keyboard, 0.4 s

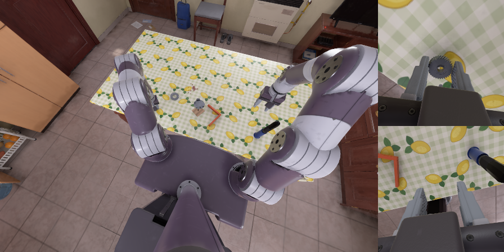R 390 591 351, 1 100 1, 91 0 -42, 50. L -263 847 487, 0 100 0, 95 0 32, 38. Base. Camera 884, 0 93 37, 100 0 0

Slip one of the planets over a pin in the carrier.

L> d3 r6 x37
